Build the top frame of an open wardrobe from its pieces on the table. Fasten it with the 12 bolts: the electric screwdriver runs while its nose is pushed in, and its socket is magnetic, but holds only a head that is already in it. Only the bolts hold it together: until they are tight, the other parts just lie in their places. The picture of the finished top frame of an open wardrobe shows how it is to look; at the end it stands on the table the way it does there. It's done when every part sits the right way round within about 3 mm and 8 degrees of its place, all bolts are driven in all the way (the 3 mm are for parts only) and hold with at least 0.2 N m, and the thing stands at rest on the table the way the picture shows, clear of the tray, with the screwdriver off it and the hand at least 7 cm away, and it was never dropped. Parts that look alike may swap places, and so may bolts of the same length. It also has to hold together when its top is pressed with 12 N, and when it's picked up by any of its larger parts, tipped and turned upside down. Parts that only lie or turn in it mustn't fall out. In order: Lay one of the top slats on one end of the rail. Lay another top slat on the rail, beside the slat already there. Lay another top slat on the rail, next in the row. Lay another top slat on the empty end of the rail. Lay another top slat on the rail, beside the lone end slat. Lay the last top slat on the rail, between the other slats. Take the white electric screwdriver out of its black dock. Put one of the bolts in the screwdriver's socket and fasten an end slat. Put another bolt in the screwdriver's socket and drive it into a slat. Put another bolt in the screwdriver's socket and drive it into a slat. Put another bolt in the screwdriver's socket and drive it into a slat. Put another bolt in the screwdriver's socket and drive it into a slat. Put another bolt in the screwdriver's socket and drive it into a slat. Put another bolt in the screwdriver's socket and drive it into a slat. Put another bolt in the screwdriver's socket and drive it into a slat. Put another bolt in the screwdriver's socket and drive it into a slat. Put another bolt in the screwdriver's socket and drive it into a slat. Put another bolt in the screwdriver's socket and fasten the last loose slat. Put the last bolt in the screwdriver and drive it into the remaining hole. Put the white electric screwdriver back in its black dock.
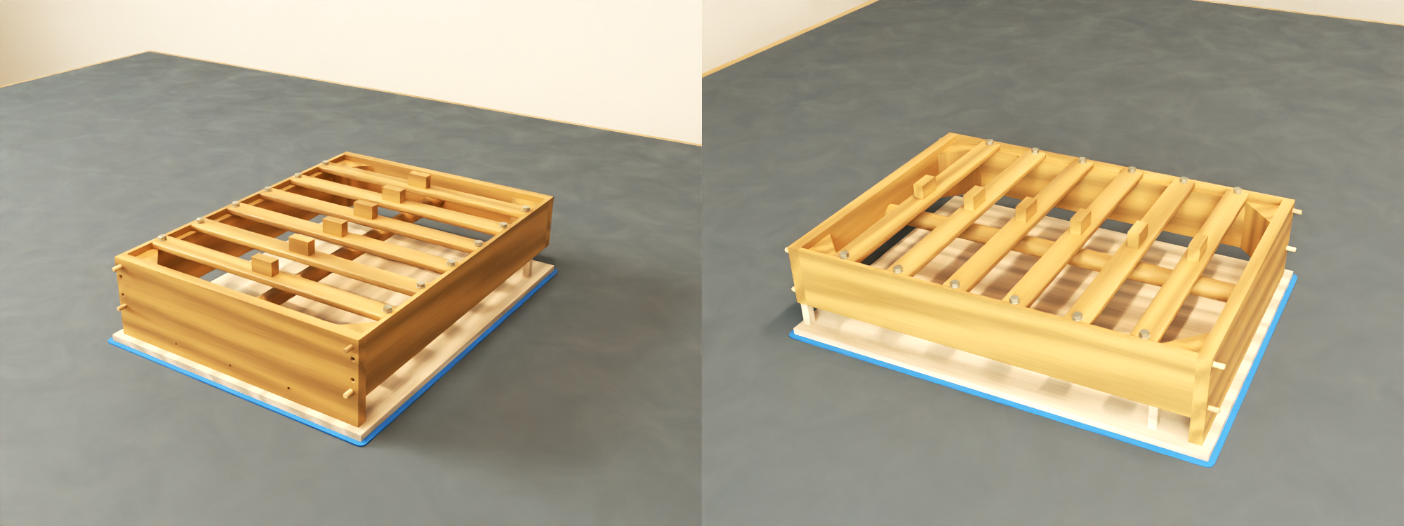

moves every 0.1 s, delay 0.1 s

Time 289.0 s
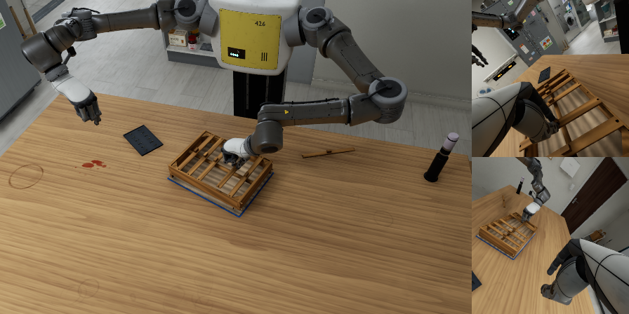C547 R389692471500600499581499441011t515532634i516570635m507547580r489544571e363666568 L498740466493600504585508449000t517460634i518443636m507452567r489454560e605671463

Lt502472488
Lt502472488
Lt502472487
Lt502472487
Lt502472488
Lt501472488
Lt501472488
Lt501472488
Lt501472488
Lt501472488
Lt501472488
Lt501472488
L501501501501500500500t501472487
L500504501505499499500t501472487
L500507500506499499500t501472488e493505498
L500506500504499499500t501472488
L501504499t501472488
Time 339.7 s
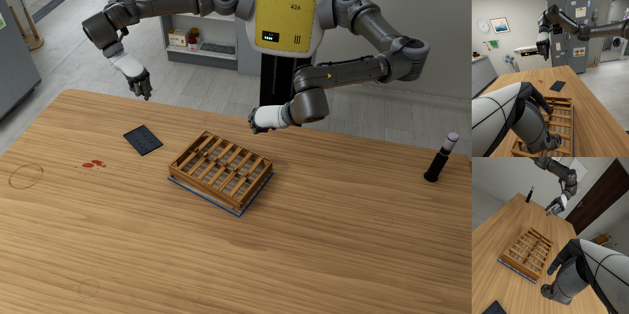C547 R423692500500600500581500441011t515532634i516570635m507547580r489544571e397667596 L523699471498587549600505496028t514480634i516418635m507453580r489456571e624652488

L555487498517486502500t499507500i500493500
L556494498517486504500t499509500i500491500
L557498499516487504500t498510500i500490500e547520521
L558501499516487504500t498511500i500489500e546529524
L558502500516487504500t498511500i500489500e543532526
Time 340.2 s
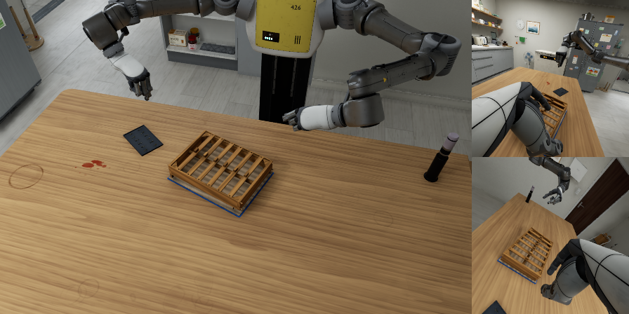C547 R423692500500600500581499441011t515532634i516570635m507547580r489544571e397667596 L549692470480570569597505523045t512491634i516407636m507453580r489456571e650656497

Re501501496 L556503500516487504500t498511500i500490500e539529527
L552502500515488504500t498510499i500490499e533527527
Re501497498 L548500500513489503500t499508499i500492499e528523525
L545501501512490503500e524523524
Re501498498 L543500500512491503500e520520524
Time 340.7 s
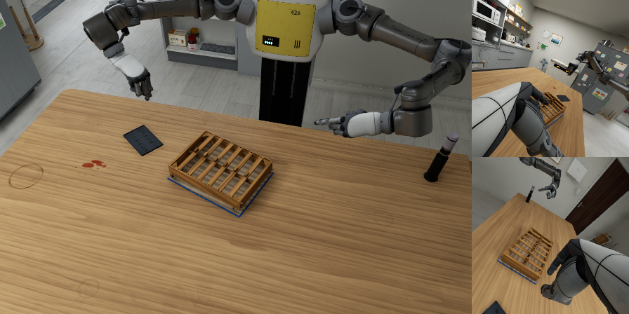C547 R423692500500600500581500441011t515532634i516570635m507547580r489544571e397668596 L576693470459549577589503546071t509508633i516389635m507453580r489456571e671669512

L543500500512490504500e519520524
Re500496498 L546501501512489504500e518520527
L549504502512489504500e517524529
Re501506496 L553504502509488504500e517524532
L555503502506487505500e518524534
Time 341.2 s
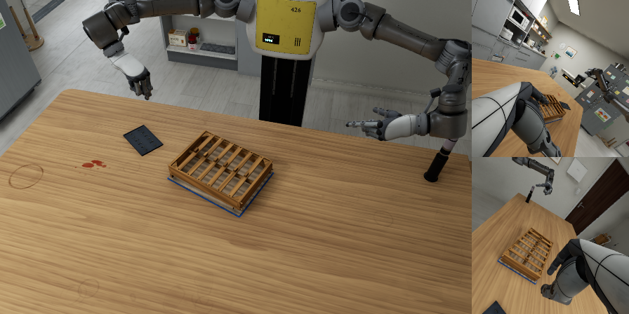C547 R423692500500600500581500441011t515532634i516570635m507547580r489544571e397666596 L598692470442531575578497562073t509510633i516389635m507453580r489456571e683678527

L556502502504487505500e516526534
L557501502504487505500e511528532
L556501502504487505500e507529529
L556502502504486506500e503532527
L555502503504487506500e499534523
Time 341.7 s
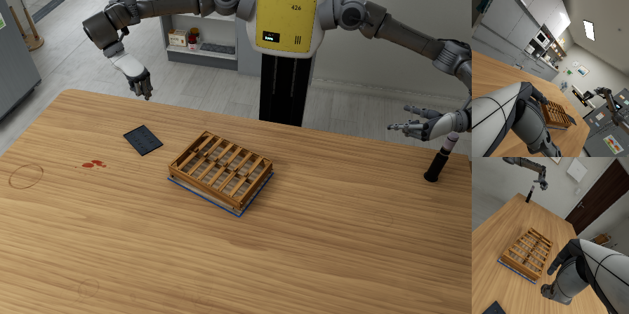C547 R423692500500600499581500441011t515532634i516570635m507547580r489544571e397668596 L626693469423520560561497579073t509510633i516389635m507453580r489456571e691689545

L556501504504487505500e499525520
L556502503504487505500
L555502503504486505500e500514515
L554505504504485506500
L553509503504484506500
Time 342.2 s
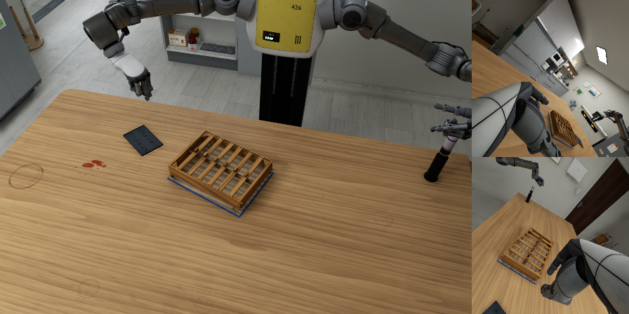C547 R423692500500600500581500441011t515532634i516570635m507547580r489544571e397668596 L655693470409509540540495592073t509510633i516389635m507453580r489456571e692700557

L551515503502485504500
L547522503501486502500
L540530503501487501500
L532534502500488501500
L523530502500490500500
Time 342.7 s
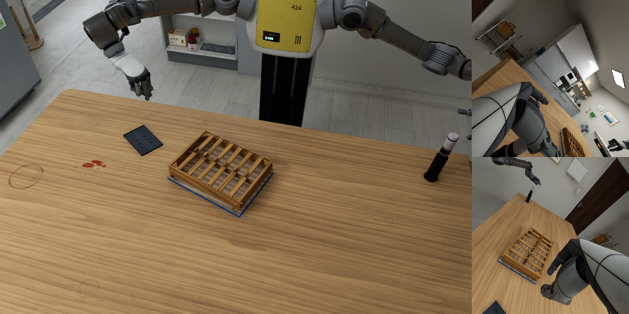C547 R423692500500600500581500441011t515532634i516570635m507547580r489544571e397668596 L680702470401502515515493599073t509510633i516389635m507453580r489456571e693704565

L515520502500493500500
L507510502
hold
hold
hold
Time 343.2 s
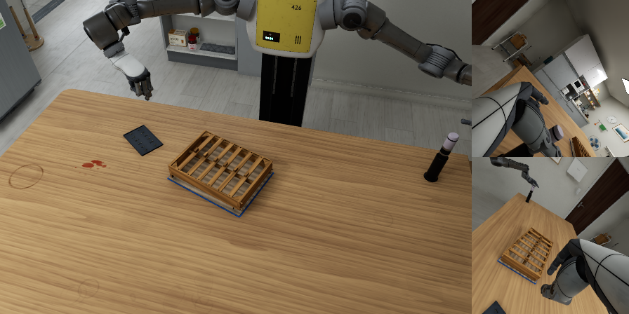C547 R423692500500600500581500441011t515532634i516570635m507547580r489544571e397668596 L687711470400502504504493600073t509510633i516389635m507453580r489456571e692707566

hold
Lt500499500i500499500
Lt501489503i502504500m499499505r500500502
Lt508448503i505516496m498491518r499499510
Lt514419492i507521485m498479528r498488527
Lt517414474i506519480m500464531r497467537
Li502506485m500467520r498467528
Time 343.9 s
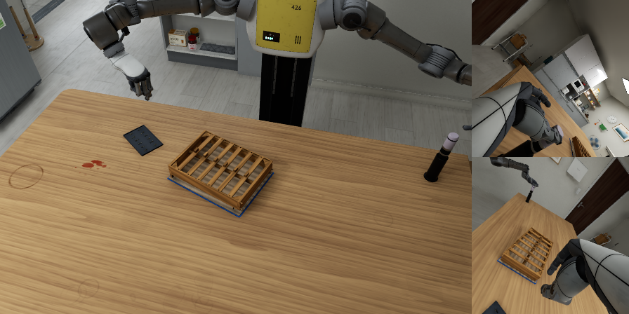C547 R423692500500600500581500441011t515532634i516570635m507547580r489544571e397668596 L687711470400502504504493600020t516462637i522407629m505444599r488454584e692707566

Li501497495m500480508r499477513
Lt503486489i500502498m500491502r499488504
Li500505498m500496501r499492502
Lt503489491
Li500506499
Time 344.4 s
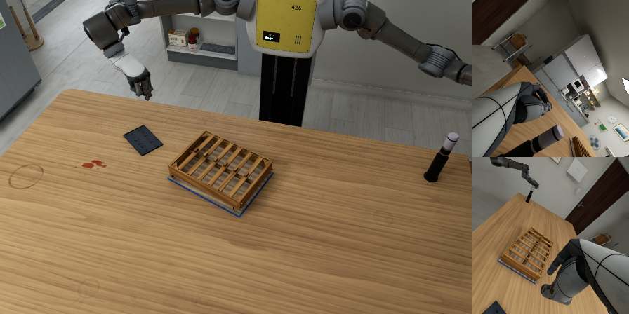C547 R423692500500600500581500441011t515532634i516570635m507547580r489544571e397668596 L687711470400502504504493600000t525417620i525407615m505410620r486417614e692707566

hold
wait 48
L493499502
L484498503e501503511
L476498504
L473498504
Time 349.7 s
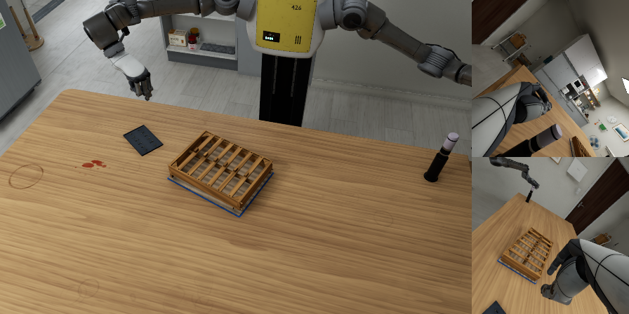C547 R423692500500600500581500441011t515532634i516570635m507547580r489544571e397668596 L684711470400502504504493600000t525417620i525407614m505409620r485415614e692708568

L471499504
L471499503
L473499504
L476499505e500504512
L480499506
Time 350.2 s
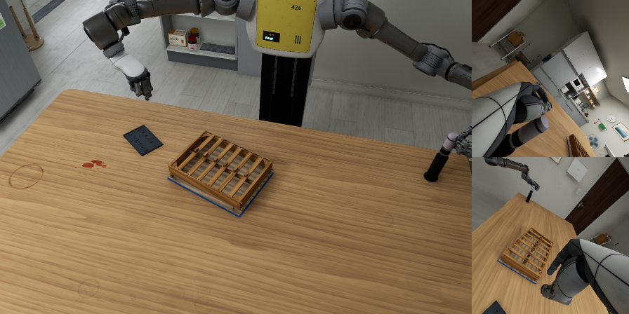C547 R423692500500600500581500441011t515532634i516570635m507547580r489544571e397668595 L670711471400502504504493600000t525417620i525407614m505409620r485415614e691712576

L483499506
L485499507
L486500507
L490501506
L495503504
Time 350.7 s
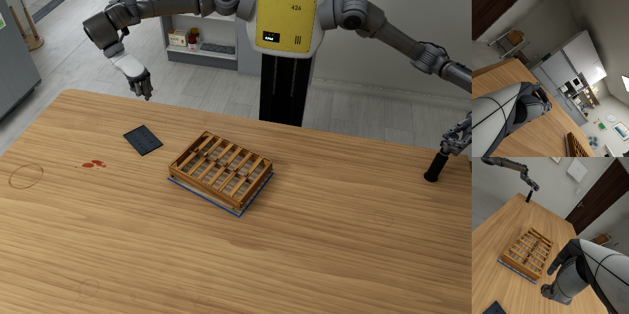C547 R423692500500600500581500441011t515532634i516570635m507547580r489544571e397668595 L661711474400502504504493600000t525417620i525407614m505409620r485415614e691714582

L498503503
hold
hold
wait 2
Lt503488490i499511497m500505498r501505498
Li499520492m500515492r501515492
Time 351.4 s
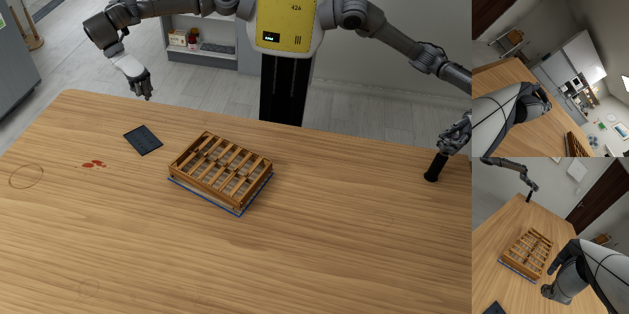C547 R423692500500600500581500441011t515532634i516570635m507547580r489544571e397668595 L660712475400502504504493600000t525417620i525407614m505409620r485415614e690715583

L500500501i499520492m500515491r501515492
Lm500514490r501513490
Lm500512489r501511489
Lm500511489r500509489
Li500506500m500509488r500508488
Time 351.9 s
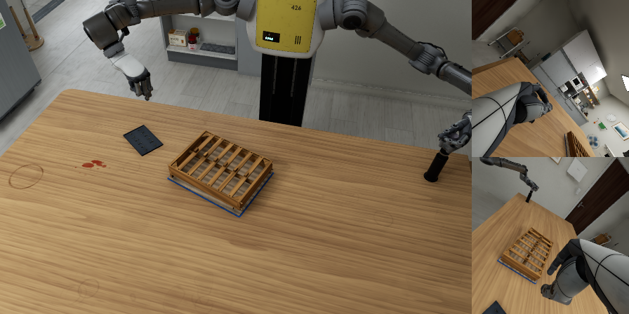C547 R423692500500600500581500441011t515532634i516570635m507547580r489544571e397668595 L660713475400502504504493600000t525419622i525410612m505432604r487437598e690715583

Li500504501m500507488r500506488
Lm500507487r500499502
L499499501m500507487
L499499500i500508495m500503494r500500499
L499499500i500509495m500500499r500501499
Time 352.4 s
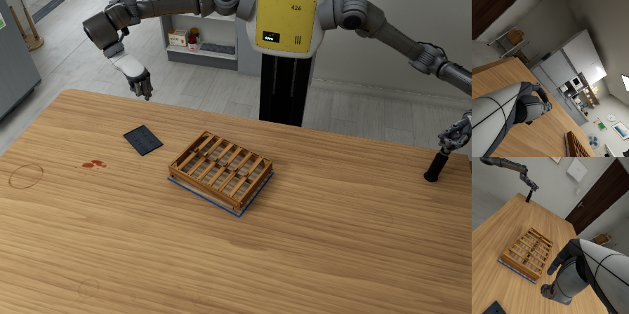C547 R423692500500600500581500441011t515532634i516570635m507547580r489544571e397668595 L659713475400502505504493600000t525418620i525408613m505444586r487441594e690715583

Li500509495m500500499r500501498
Lr500501498
L499499500i499511496
Lm500501497r500502497
L498499500r500501497
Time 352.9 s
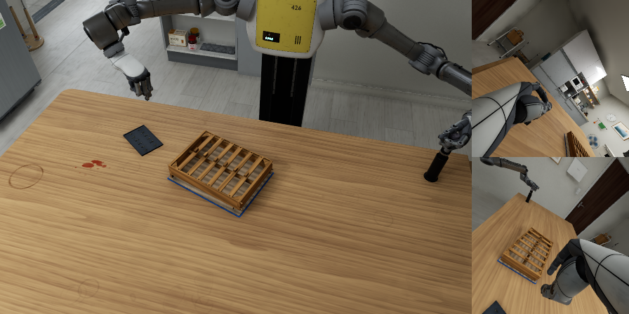C547 R423692500500600500581500441011t515532634i516570635m507547580r489544571e397668595 L659713474400502504504493600000t525417620i525407610m505445586r487443589e690715583

L498499500m500501497r500501498
Lm500501497r500501498
L499499500r500501498
L499499500m500501497r500501498
L498499500r500501498
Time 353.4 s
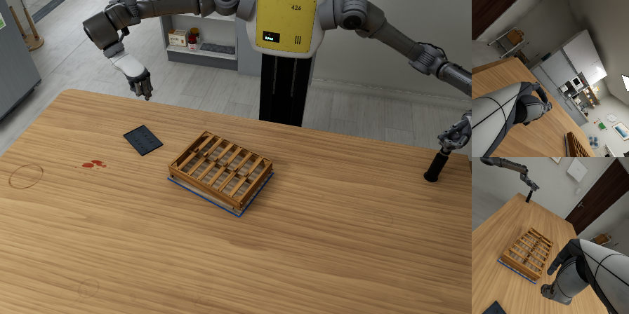C547 R423692500500600500581500441011t515532634i516570635m507547580r489544571e397668595 L658713474400502504504493600000t525417620i525408610m505446585r487445586e690715583

Lm500501497r500501498
Lr500501498
Lm500501497r500501498
Lr500501498
Lm500501497r500501498
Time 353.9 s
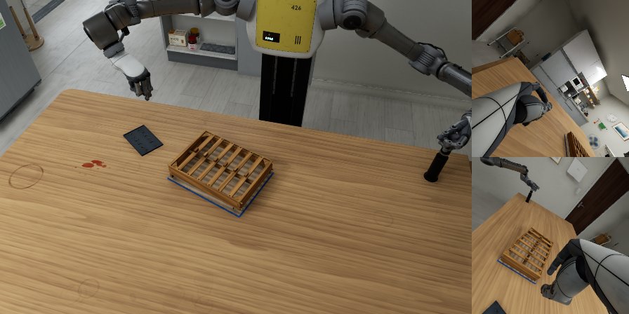C547 R423692500500600500581500441011t515532634i516570635m507547580r489544571e397668595 L658713474400502504504493600000t525417620i525408609m505447584r487446585e690715582

Lr500501497
L500498501m500501496
L500491501
L500482501r500501497
L500473502e508486500
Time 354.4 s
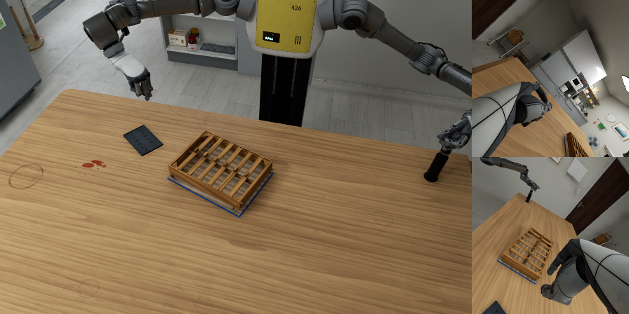C547 R423692500500600500581500441011t515532634i516570635m507547580r489544571e397668595 L658711473400501504504493600000t525418620i525409609m505449583r487448583e690715582

L500468502m500501496
L499465502r500501497
L499465501
L499466501e508482498
L500466501m500500496r500501497
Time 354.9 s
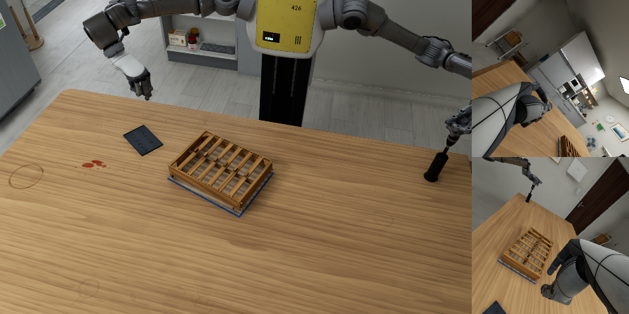C547 R423692500500600500581500441011t515532634i516570635m507547580r489544571e397668595 L658695474400501504504493600000t525418620i525409609m505450582r487450582e694707583

L500466501
L499466501499500500500m500500496
L499471501m500500496r500501497e505484497
L500476501
L500485501m500500496
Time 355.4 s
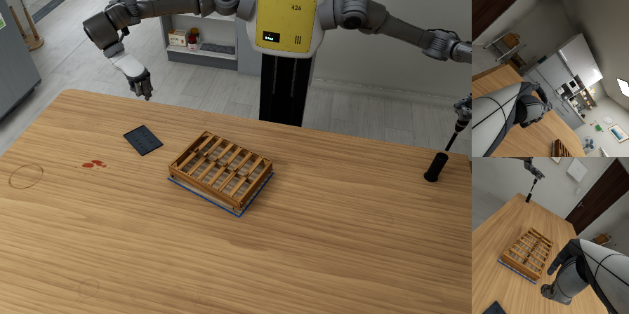C547 R423692500500600500581500441011t515532634i516570635m507547580r489544571e397668595 L658680473400501504504493600000t525418621i525410608m505451581r487451580e698699582

Lr500501497
hold
Lm500500496
hold
hold
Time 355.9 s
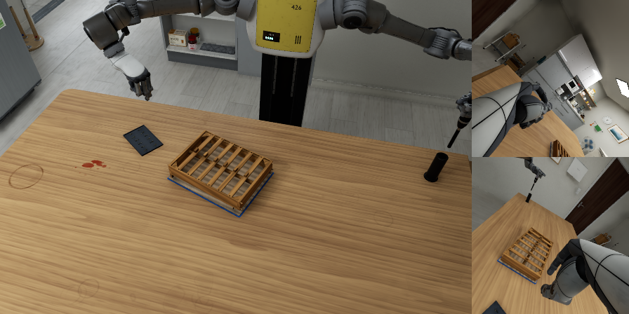C547 R423692500500600500581500441011t515532634i516570635m507547580r489544571e397668596 L658677473400501504504494600000t525418621i525410608m505452580r487453579e698697582

Lm500500496r500500497
hold
L499498501500500499500
Lm500500496r500500497
hold
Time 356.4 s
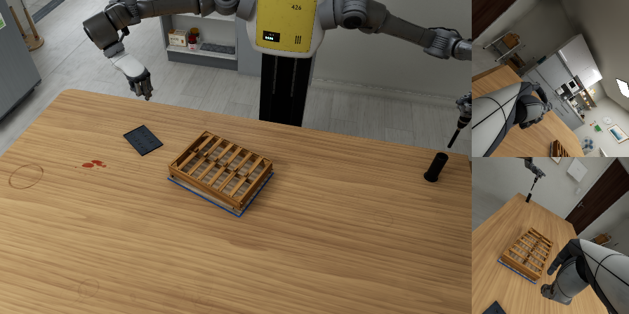C547 R423692500500600500581500441011t515532634i516570635m507547580r489544571e397668596 L658677473400501504504493600000t525418621i525410608m505453580r487453579e698697582

Lm501499495r500500497
Lm501499495r500500497
hold
Lm500499495r500500497
hold
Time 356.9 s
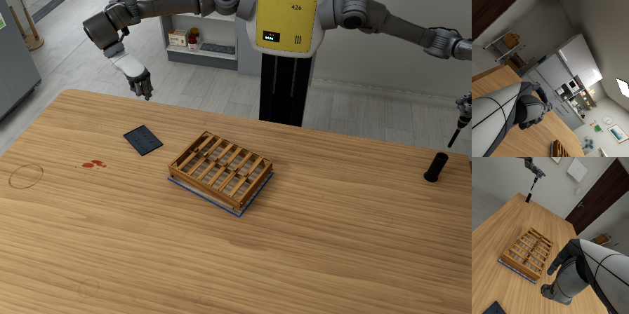C547 R423692500500600500581500441011t515532634i516570635m507547580r489544571e397668596 L658677473400501504504493600000t525418621i525411608m506454579r487454578e698697582

Lm500499495r500500497
Lr500500497
Lm500499495
Lr500500497
hold
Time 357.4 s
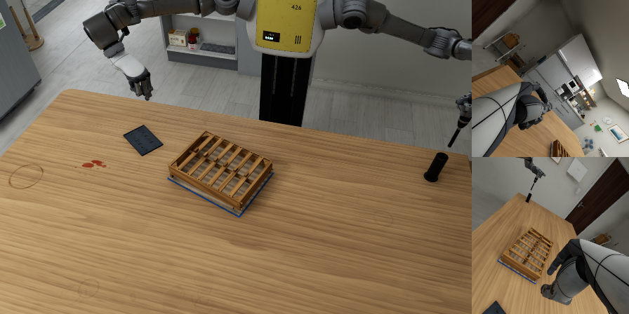C547 R423692500500600500581500441011t515532634i516570635m507547580r489544571e397668596 L658677473400501504504493600000t525418621i525411608m505455578r487455577e698697582

Lm500499495r500500497
hold
hold
Lr500500497
hold
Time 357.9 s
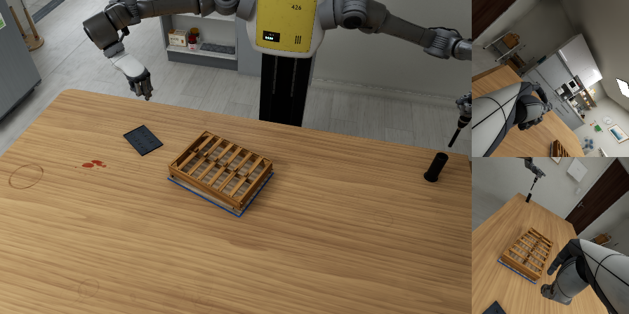C547 R423692500500600500581500441011t515532634i516570635m507547580r489544571e397668596 L658677473400501504504493600000t525418621i525411608m505455578r487456576e698697582

Lm500499495
Lr500500497
hold
Lr500500497
Lr500500497
